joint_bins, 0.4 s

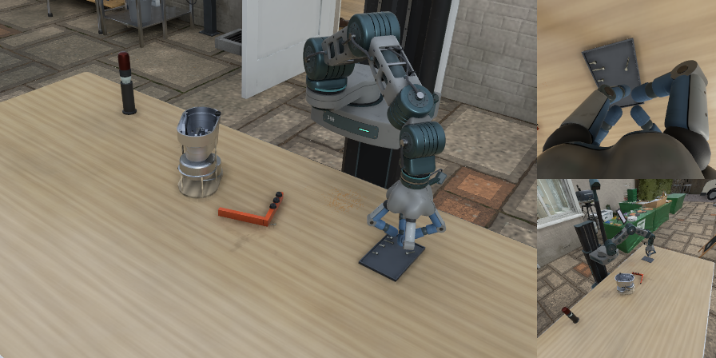R joints 4 -59 50 74 -1 56 25, 501 382 58, 0 0 -100, 87 50 0, 7, tips 0 -4 159, 23 0 128, 0 22 127, -23 0 128. Torso joints 560. Base. Camera 1530 742 888, -68 -49 -54, -60 80 3

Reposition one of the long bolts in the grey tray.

128 128 128 128 128 128 128 255 128 69 126 197 128 128 128 177 144 59 128 127 128 128 128 128
